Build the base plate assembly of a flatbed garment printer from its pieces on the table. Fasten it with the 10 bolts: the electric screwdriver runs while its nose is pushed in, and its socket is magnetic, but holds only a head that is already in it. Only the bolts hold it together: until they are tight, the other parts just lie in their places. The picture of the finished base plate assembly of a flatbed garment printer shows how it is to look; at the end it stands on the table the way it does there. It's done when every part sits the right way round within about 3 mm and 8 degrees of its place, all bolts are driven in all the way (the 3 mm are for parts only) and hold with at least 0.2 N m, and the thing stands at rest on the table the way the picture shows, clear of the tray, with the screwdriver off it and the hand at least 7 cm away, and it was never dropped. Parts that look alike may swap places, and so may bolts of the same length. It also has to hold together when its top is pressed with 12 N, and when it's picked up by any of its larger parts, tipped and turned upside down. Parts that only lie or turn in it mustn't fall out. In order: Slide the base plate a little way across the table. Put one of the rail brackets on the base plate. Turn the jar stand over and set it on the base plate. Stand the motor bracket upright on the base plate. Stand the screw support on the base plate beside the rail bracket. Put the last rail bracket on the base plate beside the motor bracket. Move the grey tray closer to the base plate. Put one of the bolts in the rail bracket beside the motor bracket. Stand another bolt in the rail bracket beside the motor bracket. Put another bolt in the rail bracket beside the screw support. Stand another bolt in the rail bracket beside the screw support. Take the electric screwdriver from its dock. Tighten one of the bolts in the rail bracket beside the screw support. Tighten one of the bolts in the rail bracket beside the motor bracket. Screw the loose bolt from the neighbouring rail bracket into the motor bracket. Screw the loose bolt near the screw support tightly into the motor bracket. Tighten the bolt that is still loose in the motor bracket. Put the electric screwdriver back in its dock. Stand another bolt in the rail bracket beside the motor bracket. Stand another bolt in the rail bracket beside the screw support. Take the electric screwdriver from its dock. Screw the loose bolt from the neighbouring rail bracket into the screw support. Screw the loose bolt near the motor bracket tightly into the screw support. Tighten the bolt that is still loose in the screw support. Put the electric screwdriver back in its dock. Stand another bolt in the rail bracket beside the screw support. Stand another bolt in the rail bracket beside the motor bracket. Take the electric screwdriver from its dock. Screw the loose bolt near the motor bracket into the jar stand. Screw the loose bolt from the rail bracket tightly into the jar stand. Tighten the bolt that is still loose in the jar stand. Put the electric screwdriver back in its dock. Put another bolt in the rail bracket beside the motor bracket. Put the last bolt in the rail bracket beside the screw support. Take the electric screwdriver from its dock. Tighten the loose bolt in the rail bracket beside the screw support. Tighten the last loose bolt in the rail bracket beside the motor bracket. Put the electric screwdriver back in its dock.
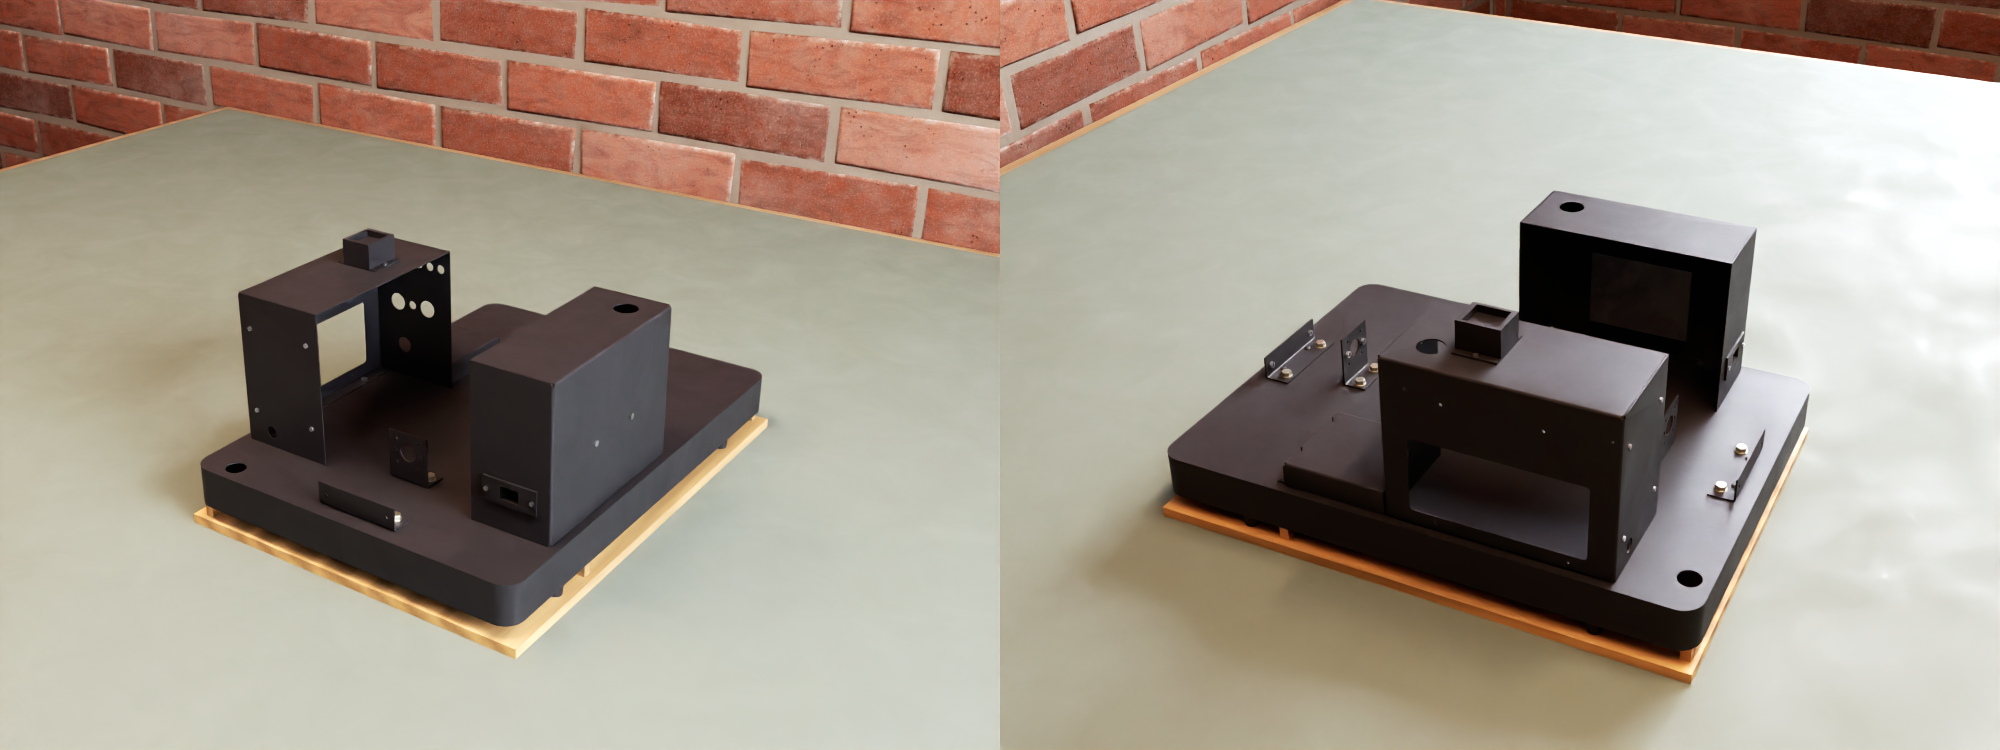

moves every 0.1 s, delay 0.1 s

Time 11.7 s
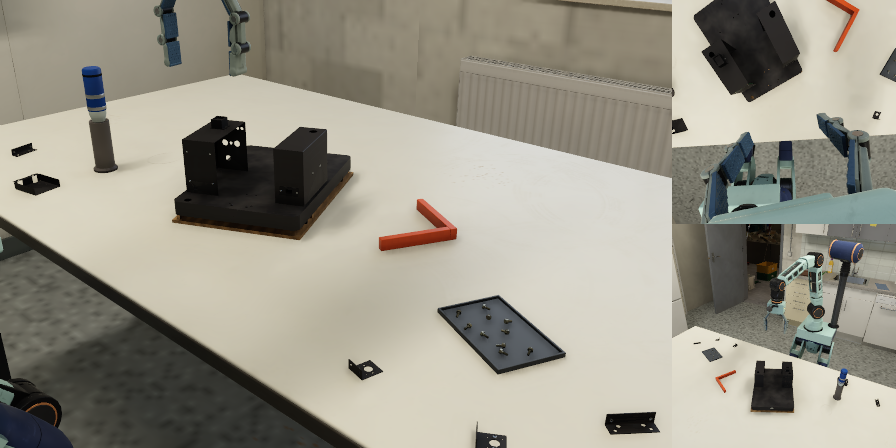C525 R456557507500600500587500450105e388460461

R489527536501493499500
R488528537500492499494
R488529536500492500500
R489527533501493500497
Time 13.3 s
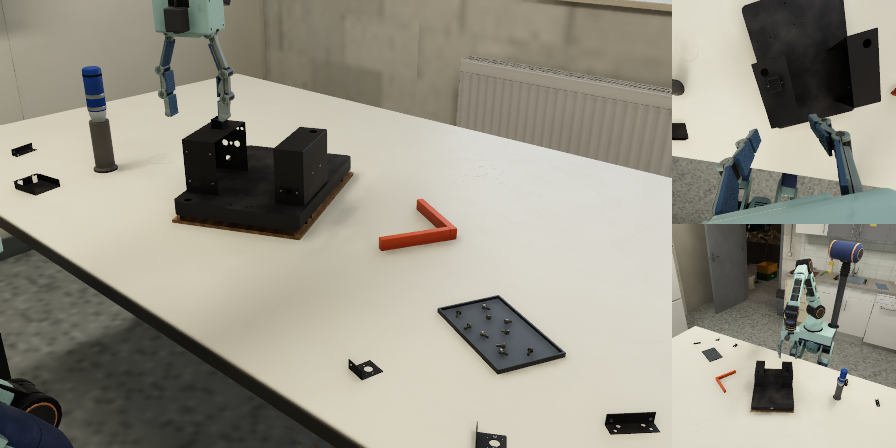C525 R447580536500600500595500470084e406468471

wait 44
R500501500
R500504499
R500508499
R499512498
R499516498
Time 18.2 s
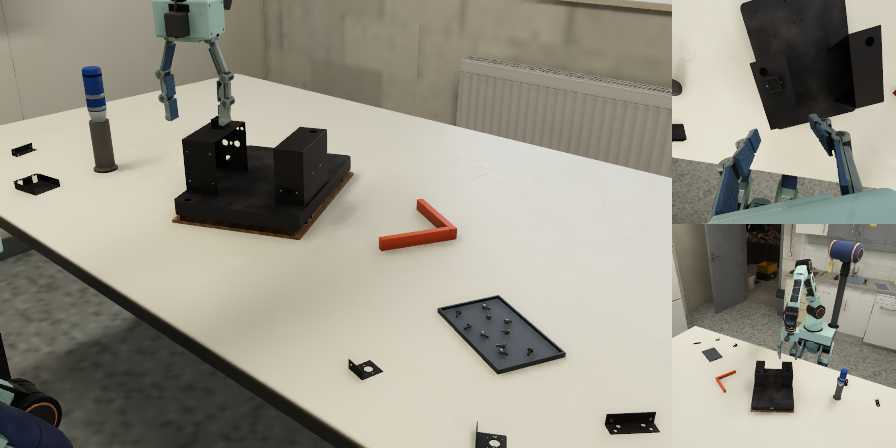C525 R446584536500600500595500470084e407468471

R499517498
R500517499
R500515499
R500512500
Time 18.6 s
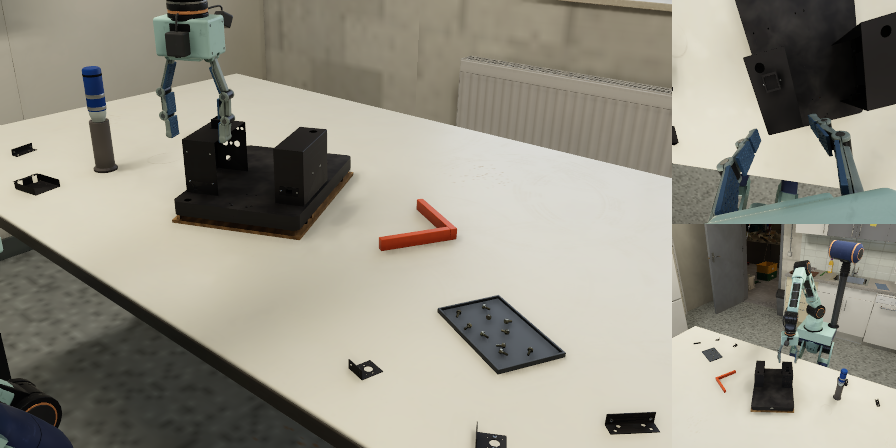C525 R446590535500600500595500470084e410470473

R500508500
R500505500
hold
hold
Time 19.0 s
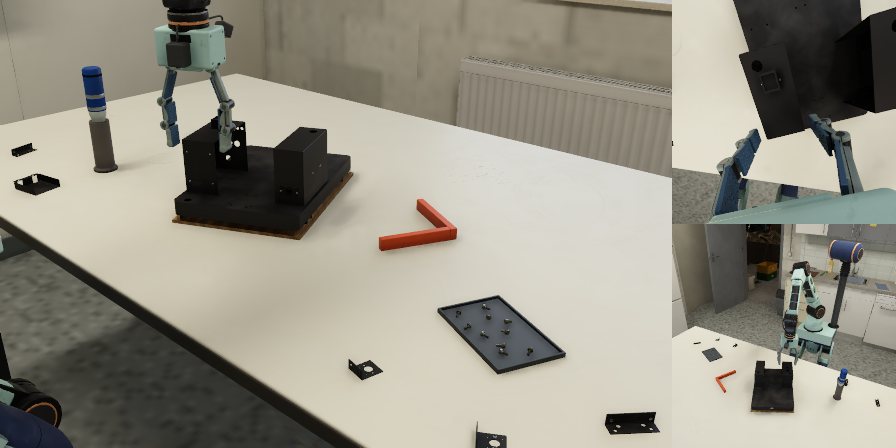C525 R446593535500600500595500470084e411471474

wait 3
R500500500501500500460
R500500500500500500460
R500500499500500500460
R500500500500500500460
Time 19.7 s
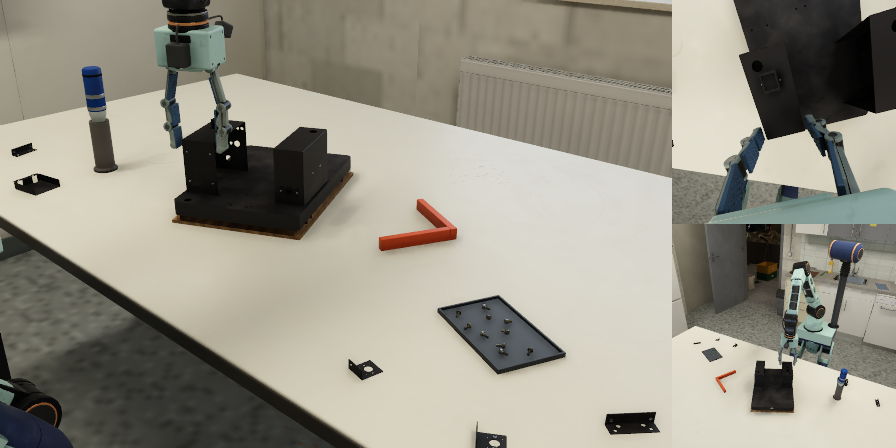C525 R446593535500600500596500470060e411471473

R499500500500500500490
R499500500500500500490
R499500500500500500490
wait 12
R499500499
R497500497500499500500
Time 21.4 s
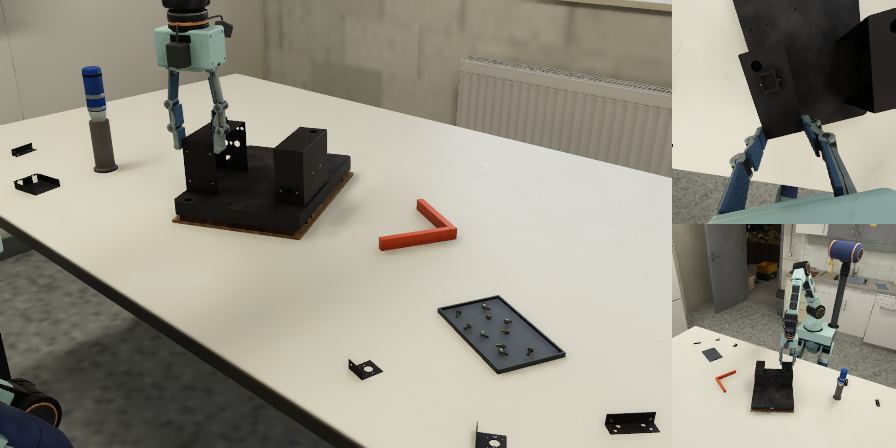C525 R446593535501600500596500470060e411471473

R496500495500498500500
R494500494499497501500
R493500492499497501500
R492500491499497501500
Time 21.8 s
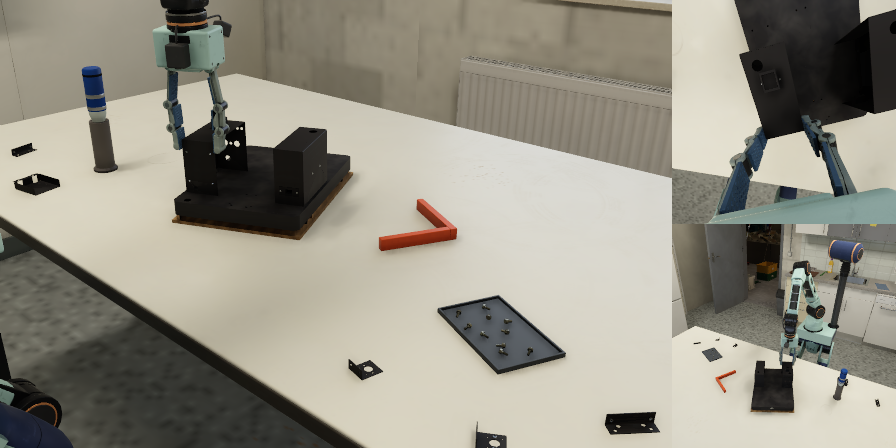C525 R446593535501600502596500472060e410470472

R492500490498497500500
R492500490498497500500
R492500490498497500500
R492500490498497500500
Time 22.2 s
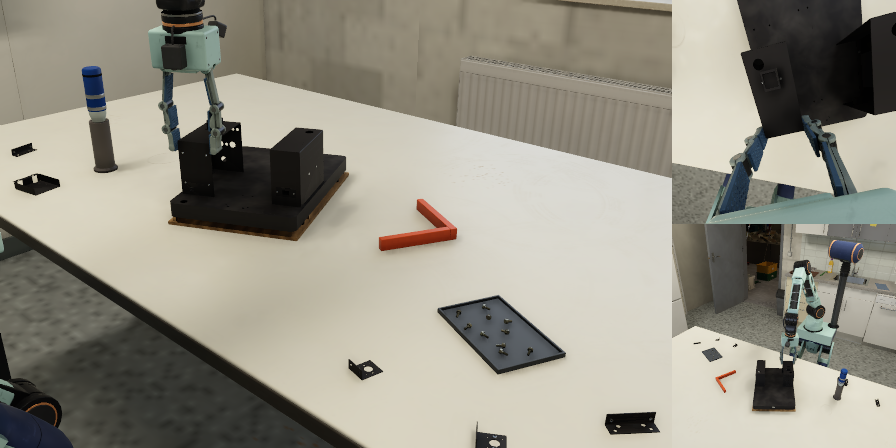C525 R444593533501600502597500476061e408469471

R493500490499497501500
R493500491499497501500
R493500491498497500500
R493500490498496500500
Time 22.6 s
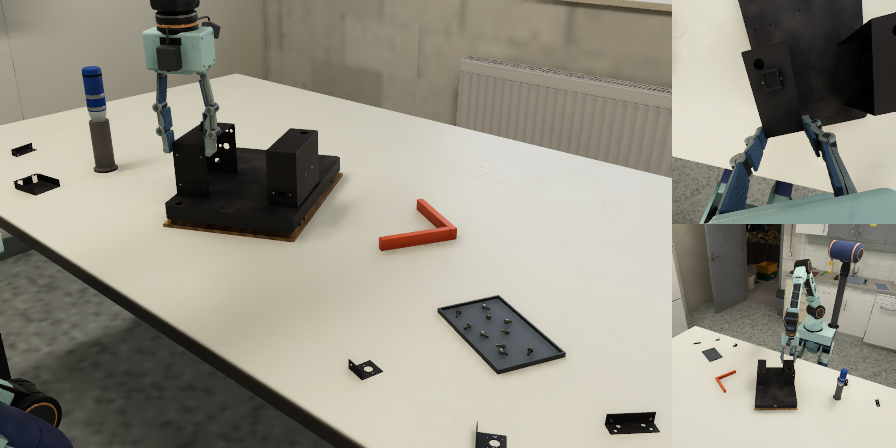C525 R443593530500600502598500479061e407468470

R494500491
R494500491499497500500
R494500491499497500500
R493500490498497500500
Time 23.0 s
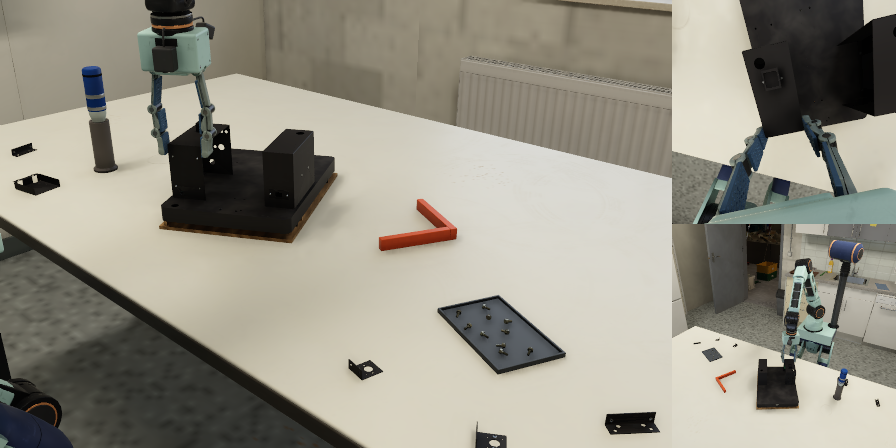C525 R441593529500600502598500482061e405467469

R493500490498496500500
R493500490
R492500490498497500500
R492500490498497500500
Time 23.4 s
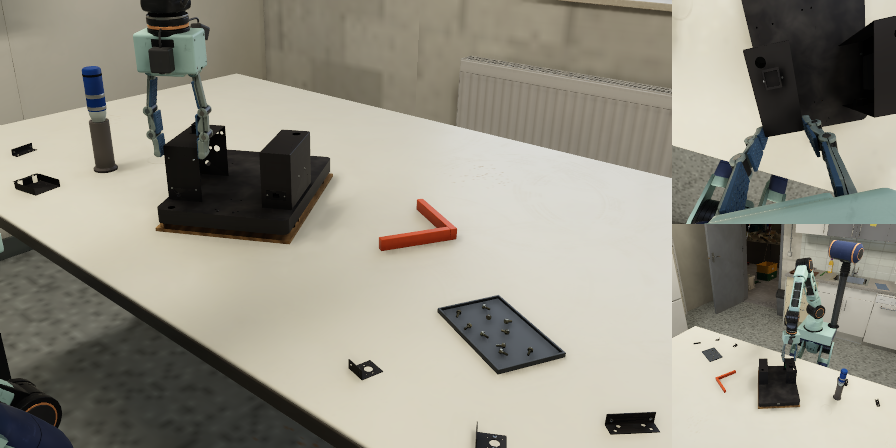C525 R440593527501600502599500485061e404466468

R493499490498497500500
R493494490499496500500
R493494490499496500500
R495495493
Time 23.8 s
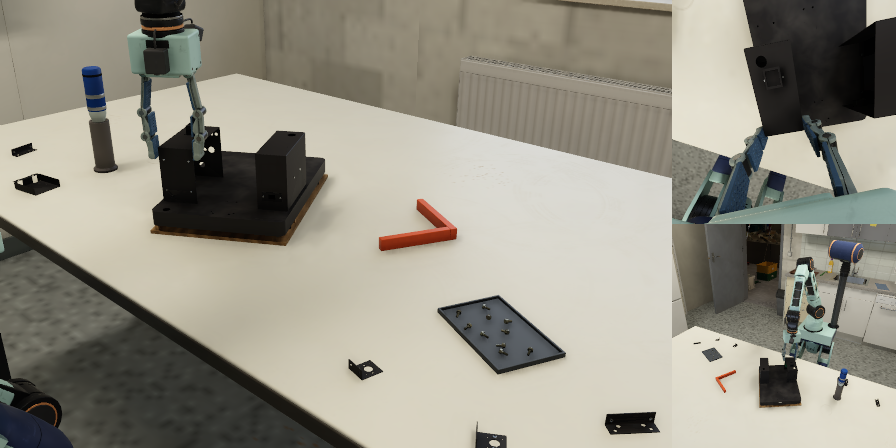C525 R438592523500600501599500489061e402465466

R496496495500496499500
R496495495500496499500
R495495494500496499500
R496495494499495499500
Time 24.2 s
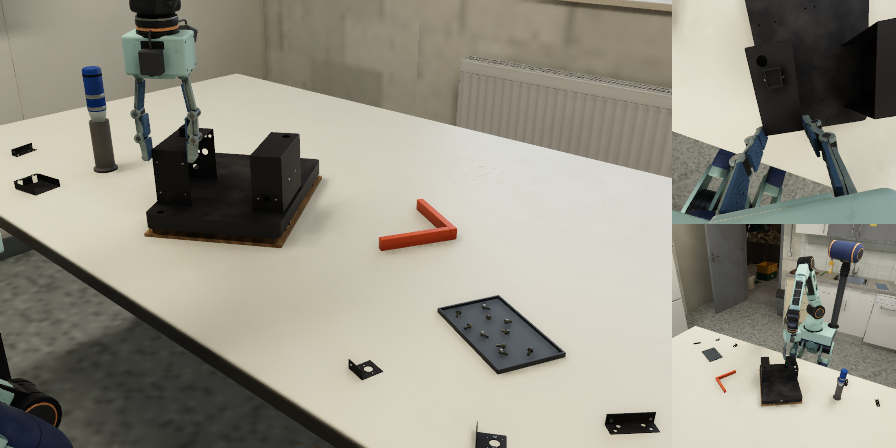C525 R436592522499600501600501491061e400464465

R496495495
R497495496500497498500
hold
hold
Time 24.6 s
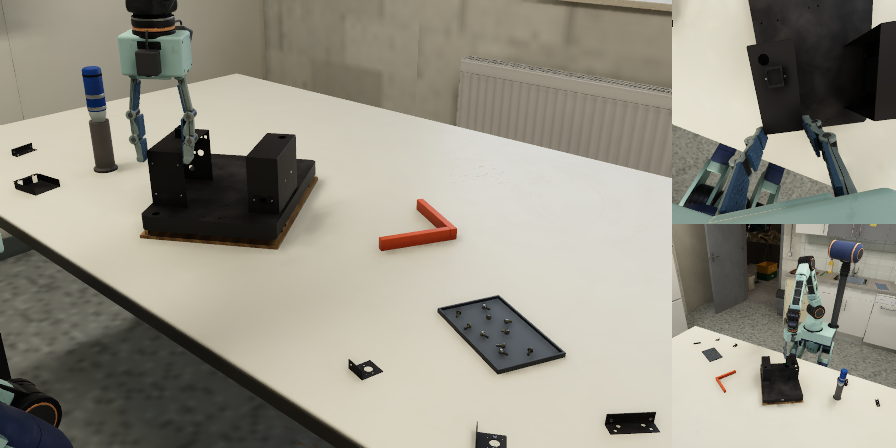C525 R435592520498600500600502494061e399464465

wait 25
R500496500
hold
hold
hold
hold
hold
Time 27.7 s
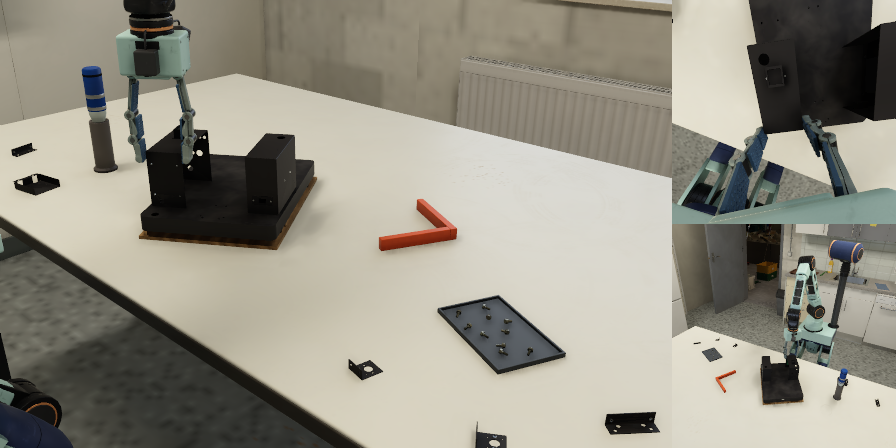C525 R435592520499600500600501495061e399464465

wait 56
R500497500
R500498500
R500499500
hold
hold
hold
hold
R500504500500499498519
hold
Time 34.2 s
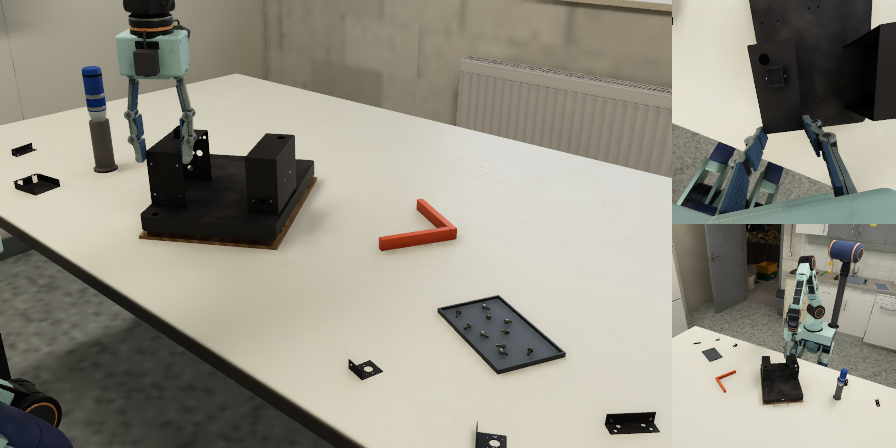C525 R435592520500600500600501495063e399464465

hold
hold
hold
hold
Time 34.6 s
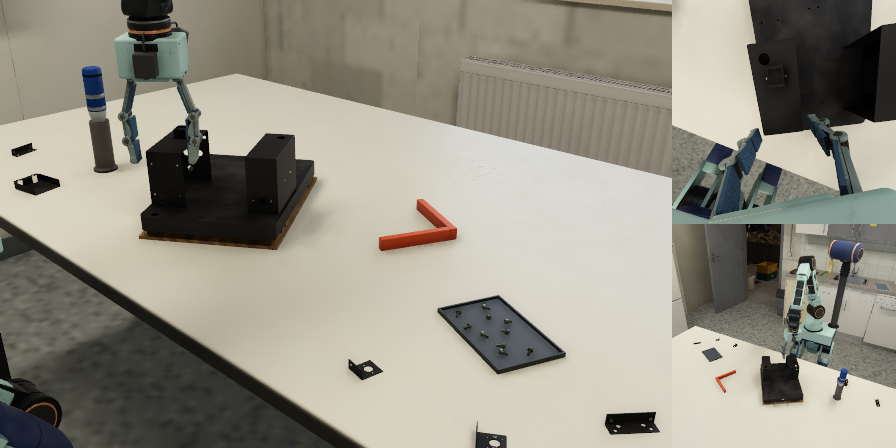C525 R435593520501600500600499496080e399464465

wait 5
R500496500500500501500
R500491500
R501484500
R500478500e487495494
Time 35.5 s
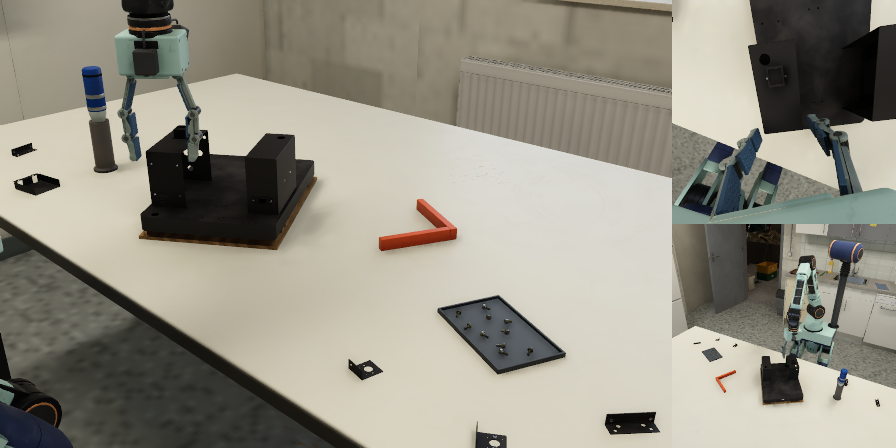C525 R435589520500600500600500496081e396463464

R500475500
R500476500
R500481501
R500488501
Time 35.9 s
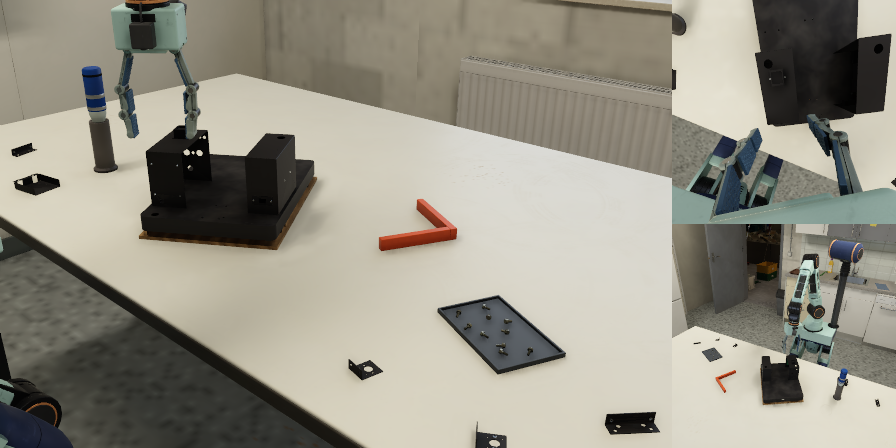C525 R435579520500600500600500496080e389461463

R500495501
R500498500
hold
hold
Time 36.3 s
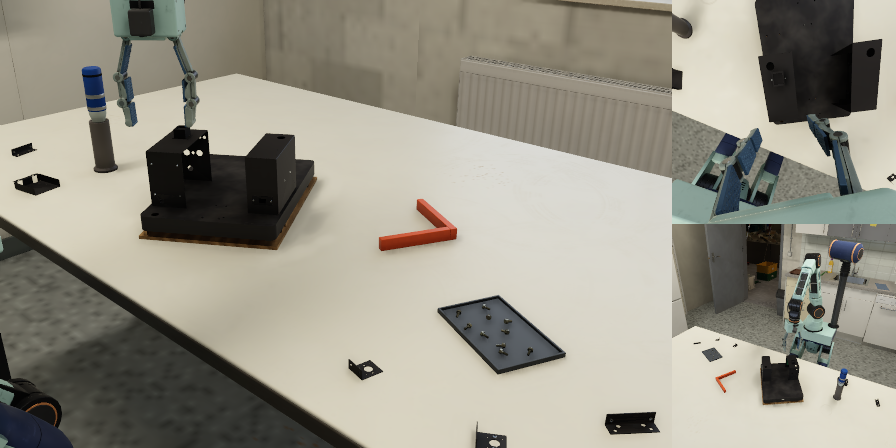C525 R435578520500600500600500496080e388460463

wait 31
R499498501
R499495501
R495493505500500500497
R490491510500501500500
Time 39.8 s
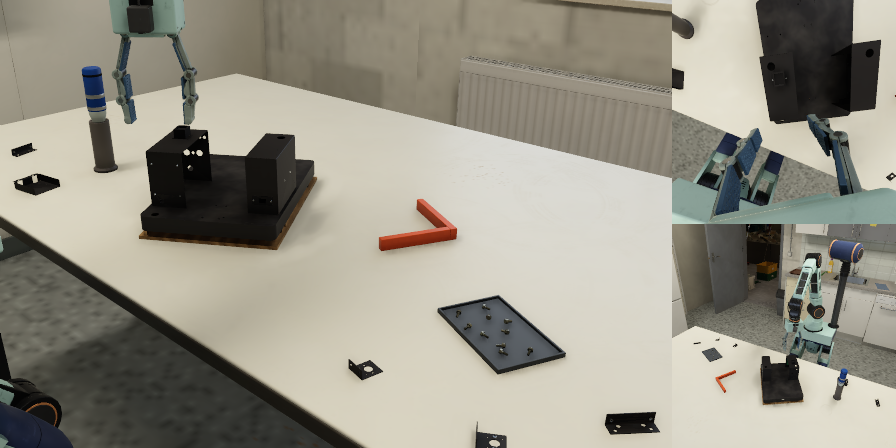C525 R433575521500600500600500495078e387460463

R482491518500503500493
R474493524500504500500
R469495529500504500495
R467497532500504500500
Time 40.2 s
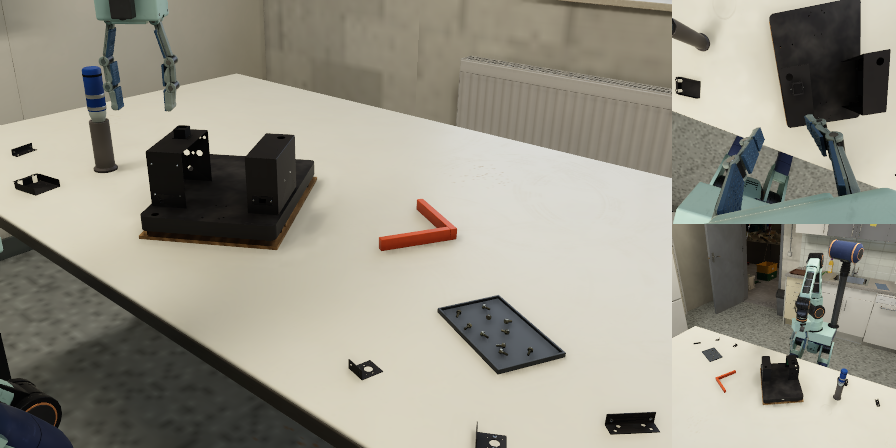C525 R422572532500600500599500490068e384459465

R465499535500504500496
R466500534500505500500
R466500533501505501496
R466499534501504501500
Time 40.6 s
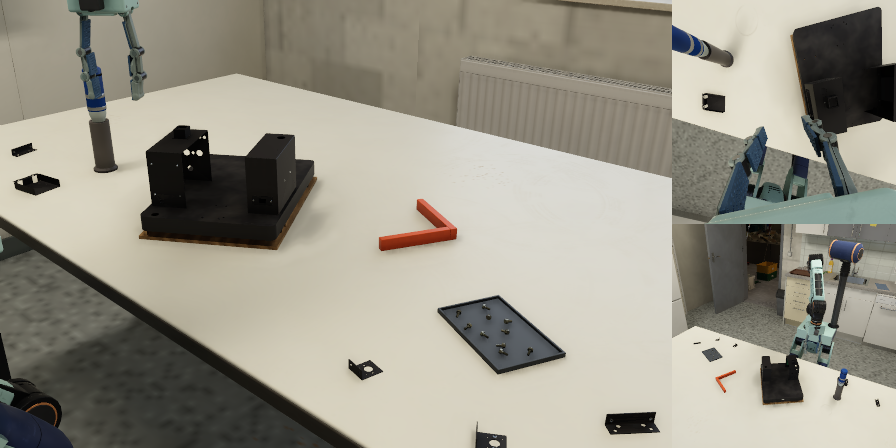C525 R406572547500600500598500483058e388461471

R466499533501504500496
R465500534501505500500e514509522
R465500534501505501496
R465500535500504501500
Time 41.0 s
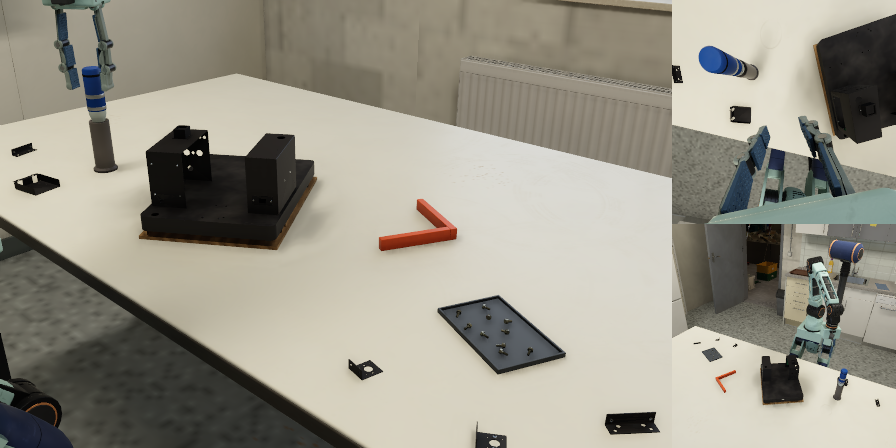C525 R391572562500600500597500476049e393465481

R464499535500504500495
R463499535501505500500
R464500534501505501496
R465501534501504501500
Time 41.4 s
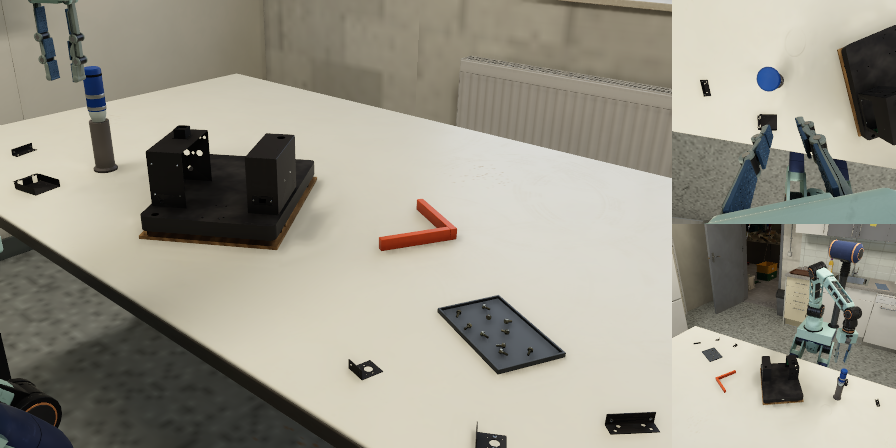C525 R376572576500600500595500469037e393471496

R467505533501504500497
R468510531501504500500
R470517529501504500496
R471523529501504500500
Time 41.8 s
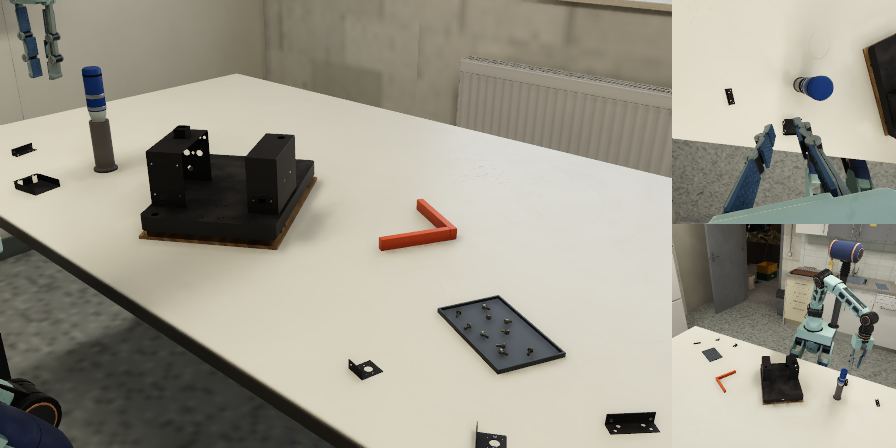C525 R361577591500600500593500463030e389479511

R472528528501504500497e490525533
R472530527501504500500
R472531527501503501496
R471531526501503501500
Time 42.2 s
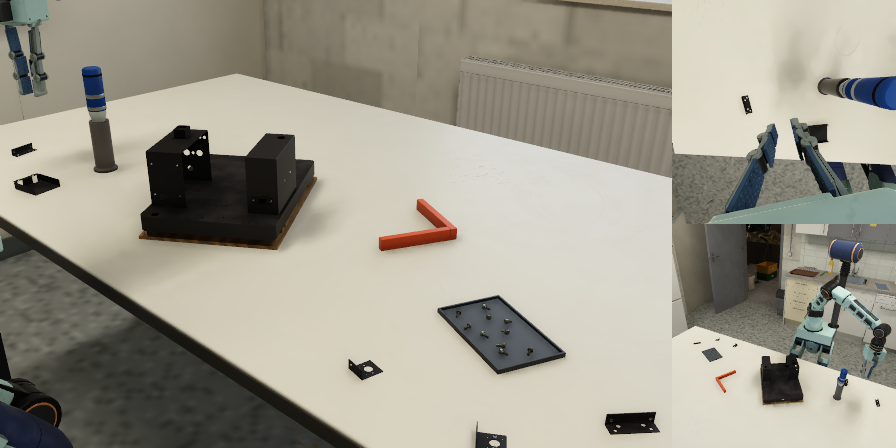C525 R350589601500600499591500458021e383491526

R472532526501504500497
R472532527502504500500
R476529525502503500500
R480523521501502500500
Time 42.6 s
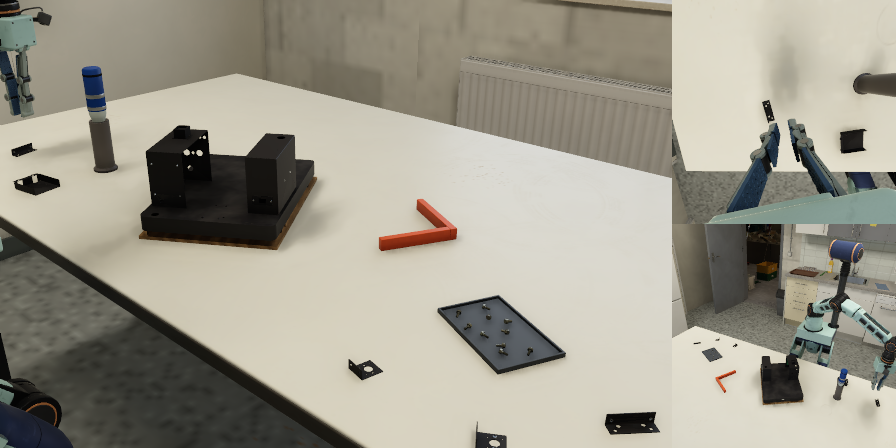C525 R338602613500600500588500453018e373506537

R484517516501502500497
R489512511
R495507506
hold
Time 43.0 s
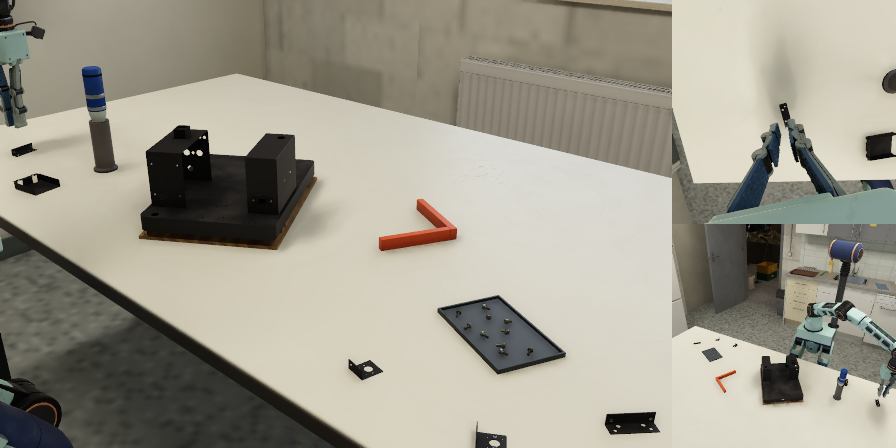C525 R333608618500600500588500452015e367514541

hold
hold
hold
hold
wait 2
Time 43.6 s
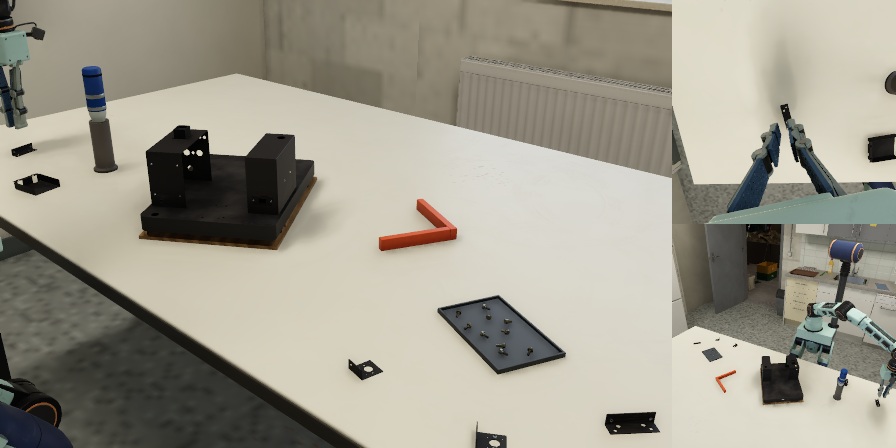C525 R333608618500600500588500452015e367513541

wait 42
R499504501500501500500
R499509501
R500515500
R501518500e504510504
R500517501
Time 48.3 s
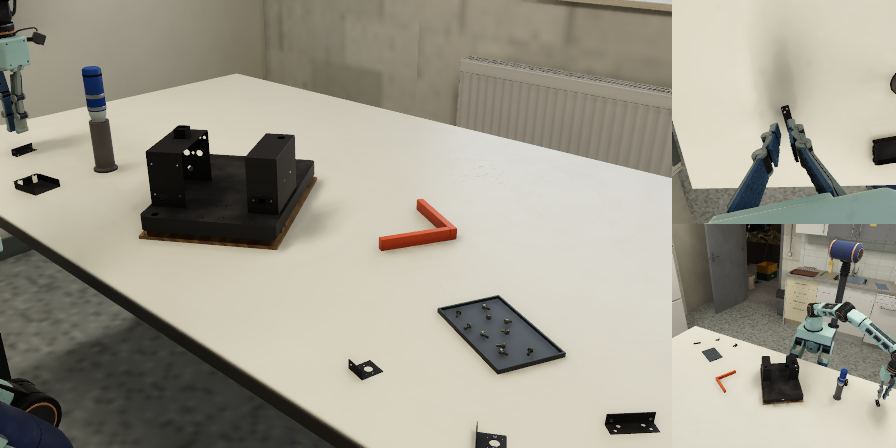C525 R332614618500600500587500451015e368517542

R500513501
R500506500
hold
R500500500
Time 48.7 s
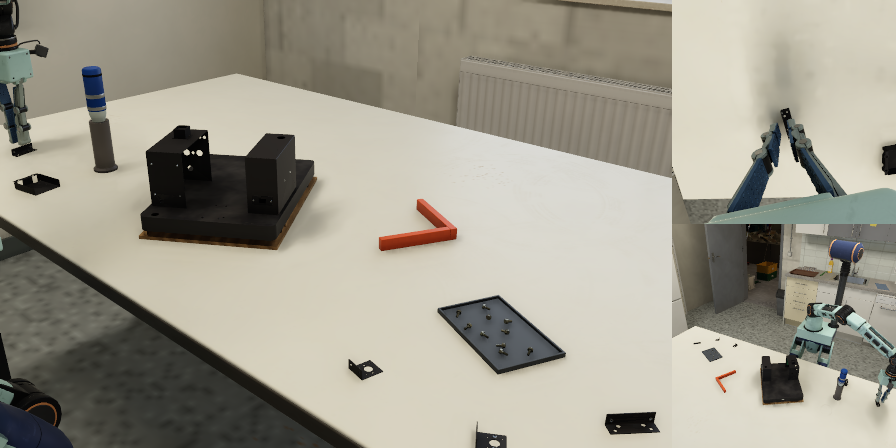C525 R332617618500600500587500451015e368518543

hold
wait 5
R501503500
R501506500
R500509500500501500500
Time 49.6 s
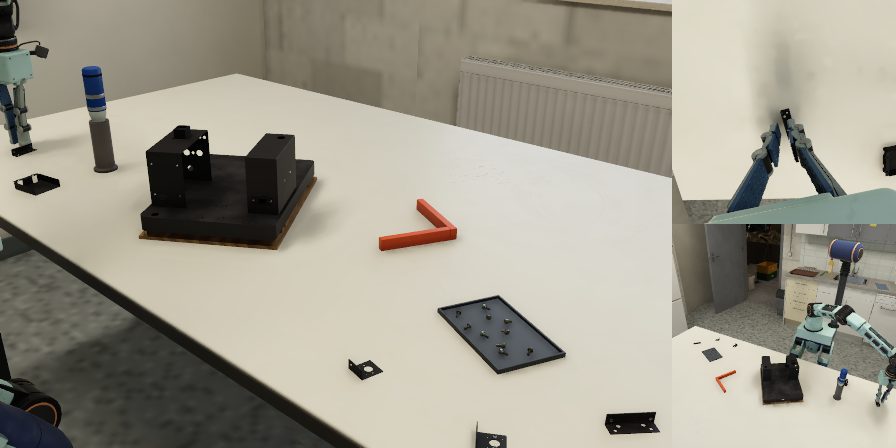C525 R333619618500600500587500451015e368519543

R500511500
R500510500
R500507499
hold
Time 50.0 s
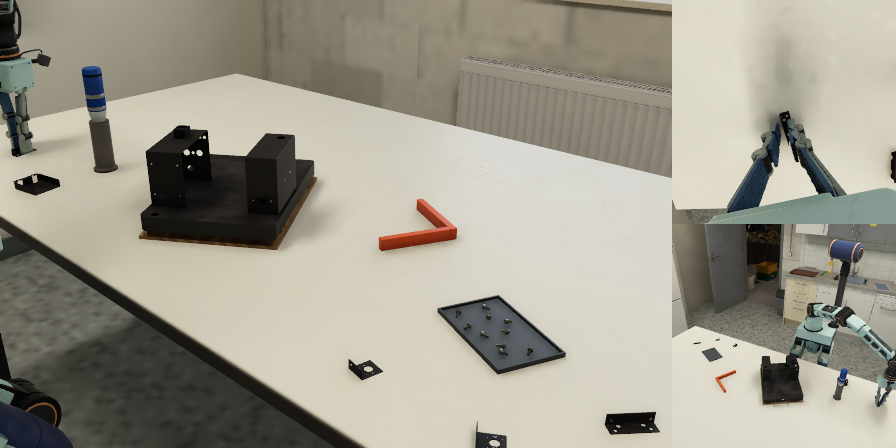C525 R333622618500600501587500450015e367521543

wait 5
R500500500
hold
hold
R499500500500500501485
hold
R500500500
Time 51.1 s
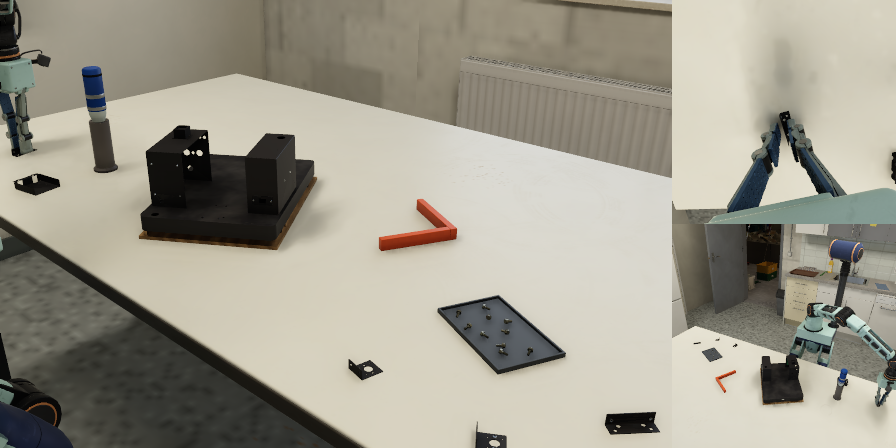C525 R332622618499600500587501450000e368521543

hold
hold
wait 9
R500499500
R500496499
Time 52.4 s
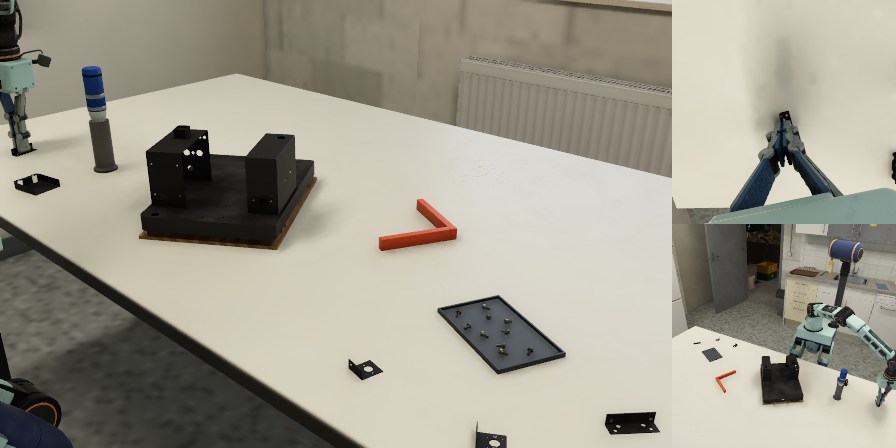C525 R333622618499600501587501450000e368521543

R500493499
R504488499
R510484498
R520483495
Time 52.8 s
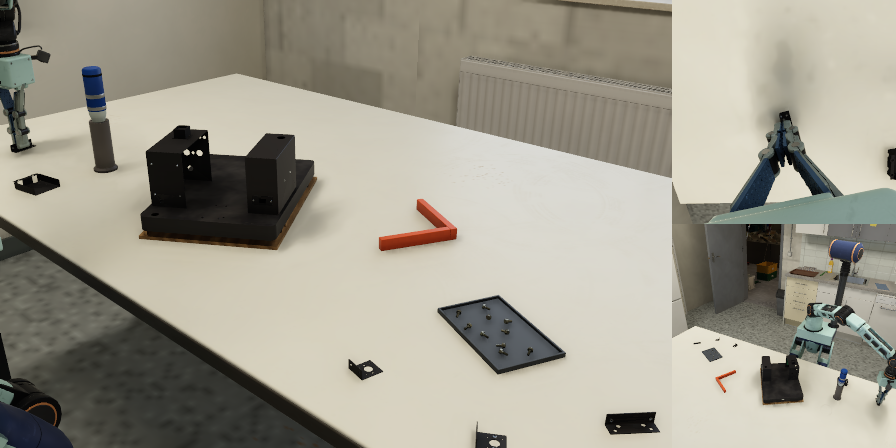C525 R334618618499600501587501450000e370517542

R528486493
R537490491
R543493490
R542495491
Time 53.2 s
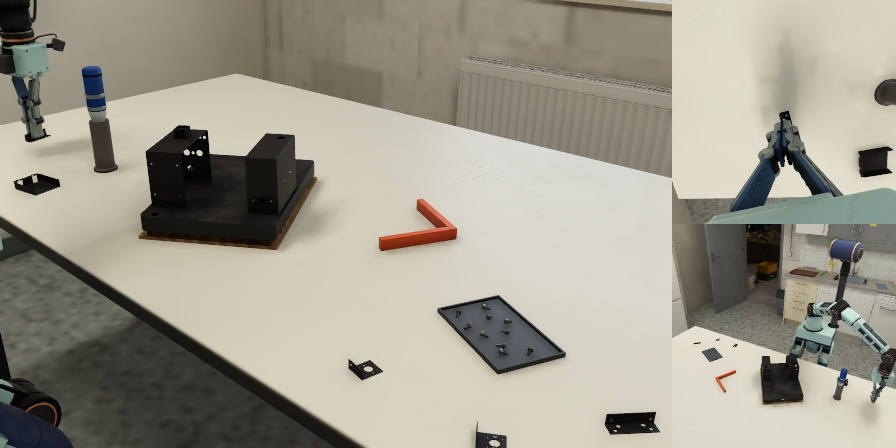C525 R347613614499600501587501450000e380509538

R533496492
R523497495e515496494
R515499497
R508500498
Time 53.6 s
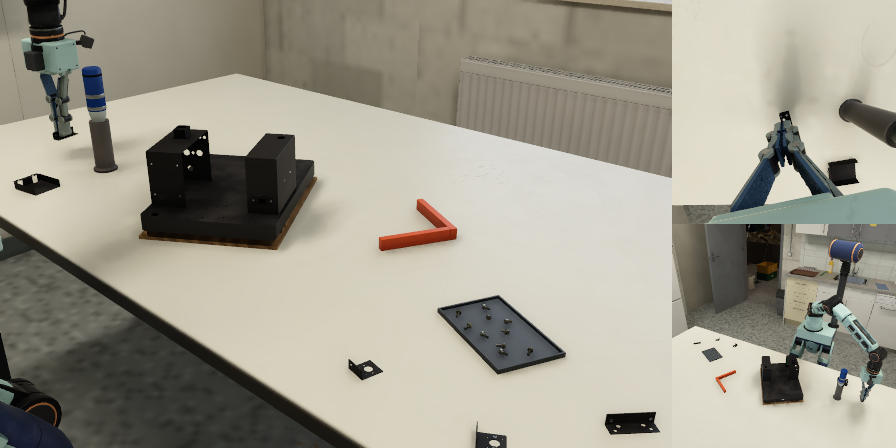C525 R361611611499600501587501450000e387506535

hold
R500500500500500499500
hold
hold
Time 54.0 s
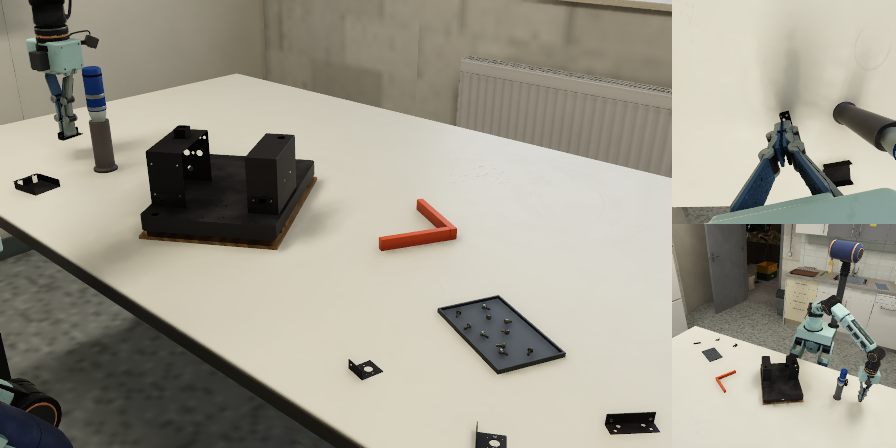C525 R362611611500600500587500450000e387506535

hold
hold
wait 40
R500497500
R500493500
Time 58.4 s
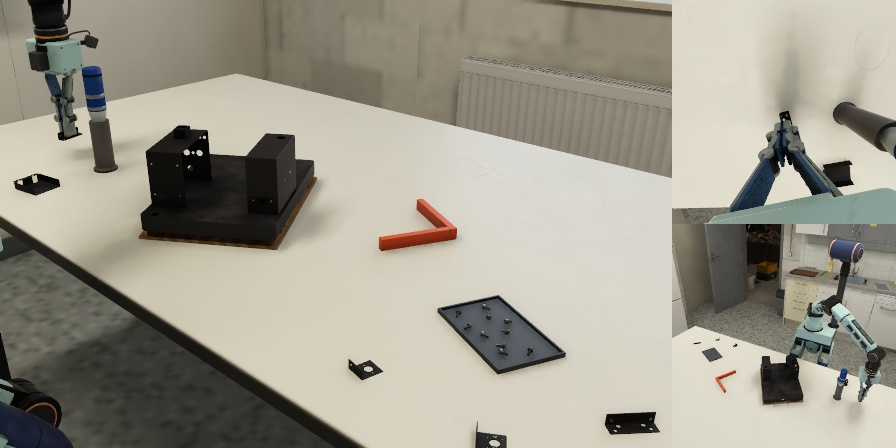C525 R362611611500600500587500450000e387506534

R502485500
R504476499500501500500
R507467497500503500500
R510460496500504500500
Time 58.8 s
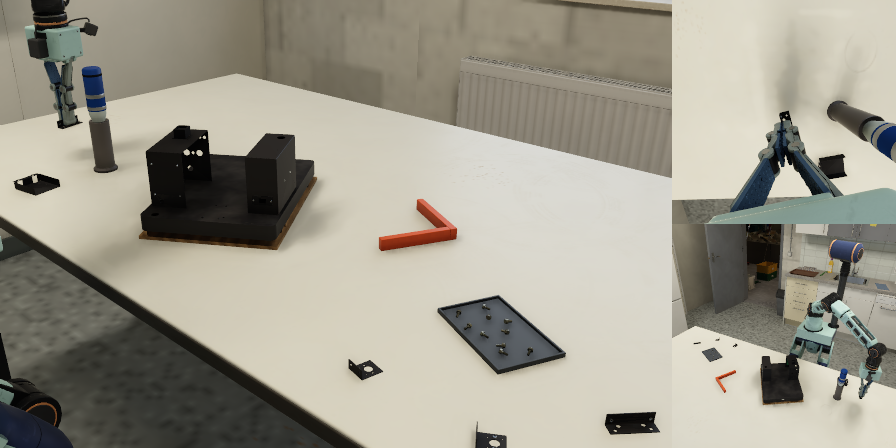C525 R364601611500600501586501448000e387500531

R512456495499504500500
R513454496499504500500
R515455496499505500500e506486487
R518456495499506500500
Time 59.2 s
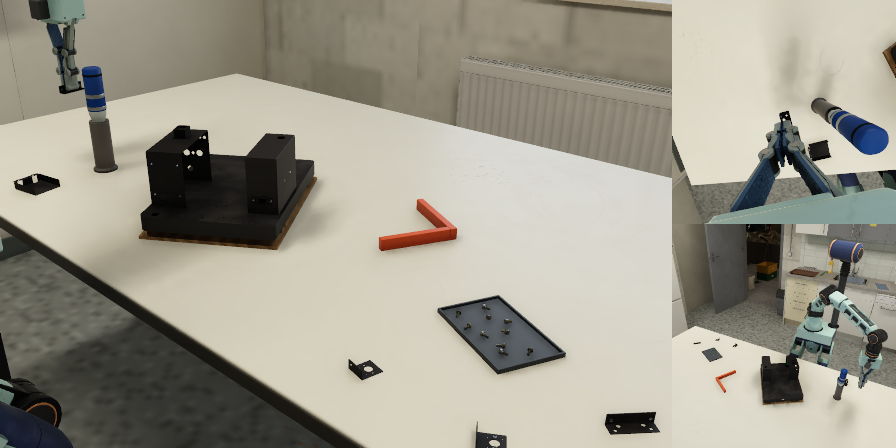C525 R369581609500600501582501443000e389492525

R522462493500507500500
R526471492500509500500
R532481490499511500500
R539489489499513500500
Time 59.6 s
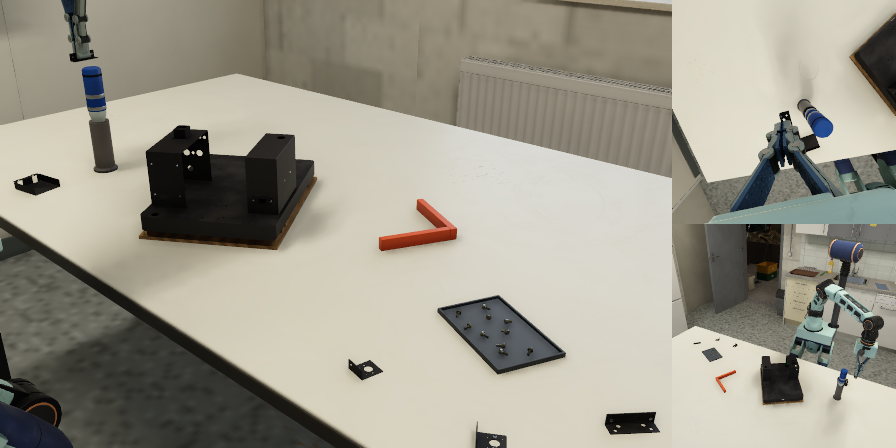C525 R381568605500600501573501432000e392486518

R544496487500515500500
R546500486500516500500
R546503485500515500500
R546506485500515500500
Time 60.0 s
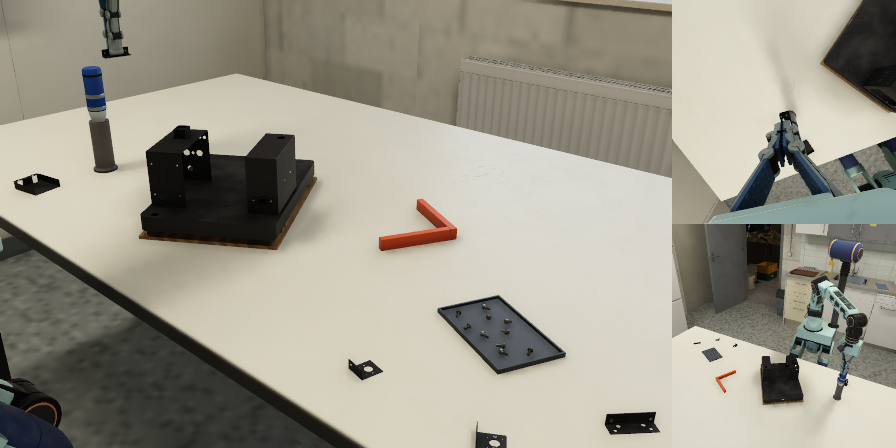C525 R403567599499600501554501416000e399483512

R545510486499515499500e517502490
R543515487499515499500
R542520488500514500500
R542524487500514500500
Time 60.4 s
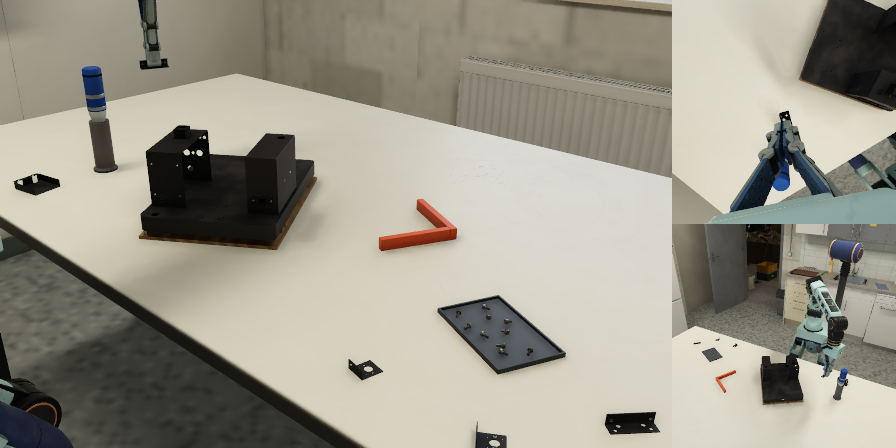C525 R422575593500600500533500406000e406485509

R541526486500514499500
R539526487500513499500
R538525488501513500500
R541525488501514500500
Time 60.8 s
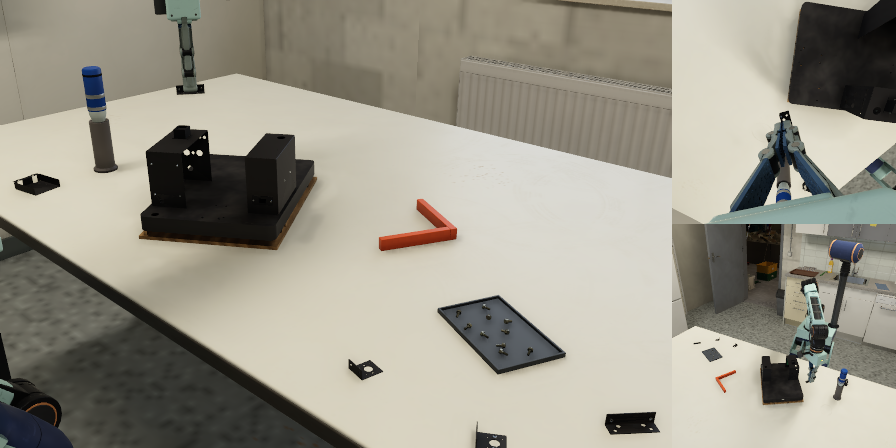C525 R440586587500600501513501401000e413488508

R541525487500514500500
R539524487500513499500
R538525487500513499500
R536525488500512499500
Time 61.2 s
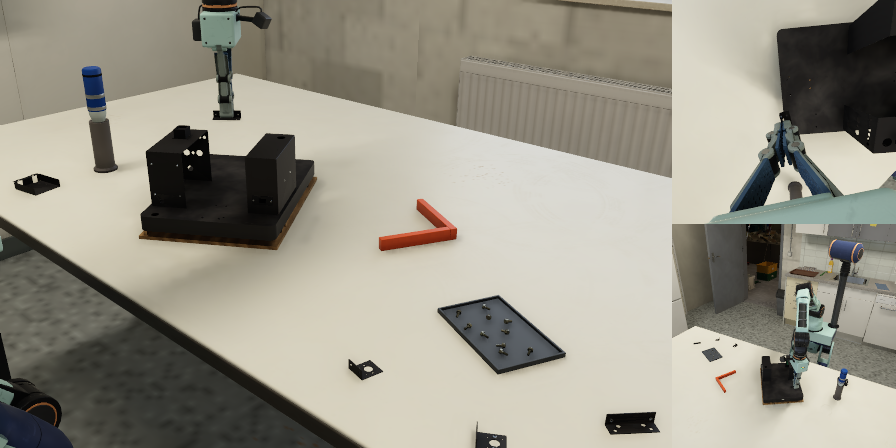C525 R455596582500600500495500400000e420495508

R530524490500510499500
R522521493501508499500e513514499
R513517496500505500500
R506512498500502500500
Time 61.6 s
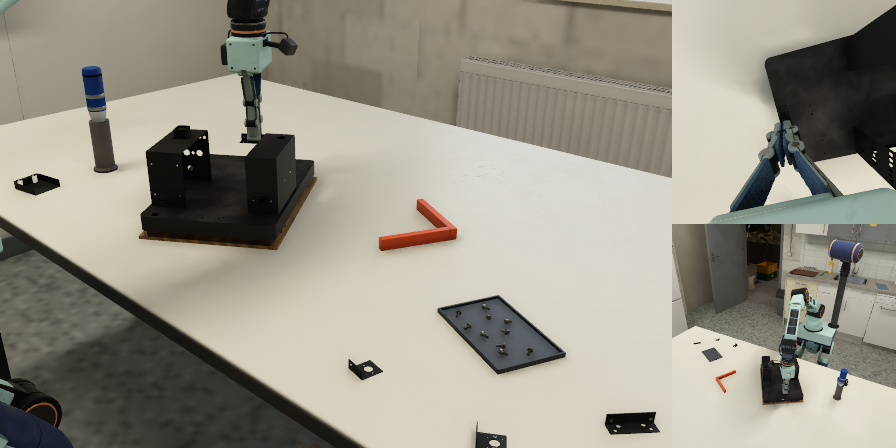C525 R466606579500600500482500402000e425502508

R502506499
R500503499
hold
R500500500
